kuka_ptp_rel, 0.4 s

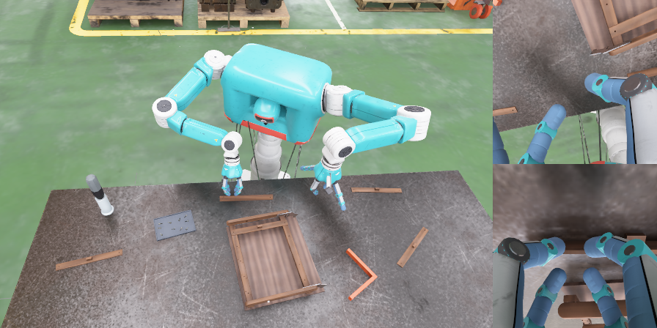R joints 79 29 -80 110 53 -76 27, 433 2 39, 37 20 -91, 23 93 30, 27, tips 0 -20 123, 20 0 123, 0 20 123, -20 0 123. L joints 107 81 -85 104 -67 92 14, 443 328 267, 1 -1 -100, 86 -51 1, 28, tips 0 21 123, 96 0 108, 0 -21 123, -95 0 110. Torso joints 357. Base. Camera 1127 331 1105, -61 -24 -76, -42 91 4

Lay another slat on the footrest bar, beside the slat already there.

R: PTP_REL {A1 -0.53, A2 -1.20, A3 -0.69, A4 -2.18, A5 -1.23, A6 0.95, A7 -0.57}
L: GRIP(27.9)
